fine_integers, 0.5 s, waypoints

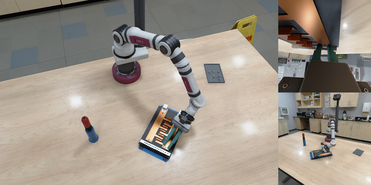R 509 62 34, 40 -68 -61, 85 52 -3, 15. Camera 839 -153 972, -57 15 -81, 29 96 -2
50883,6235,3387,11096,20081,-5791,1511

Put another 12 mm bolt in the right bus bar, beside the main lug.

41371,19441,8070,14155,24286,-2774,1520
